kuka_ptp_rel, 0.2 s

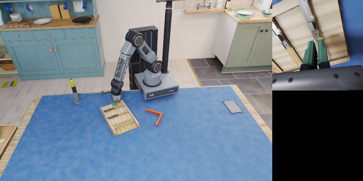R joints 69 26 130 -17 15 38, 177 -354 66, -1 -19 -98, -100 1 1, 6. Torso joints 475. Base. Camera 1340 -518 1085, -76 22 -61, 30 95 -3

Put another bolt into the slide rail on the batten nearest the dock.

PTP_REL {A1 0.17, A2 2.63, A3 -0.59, A4 -2.98, A5 -1.95, A6 2.89}
GRIP(0.0)
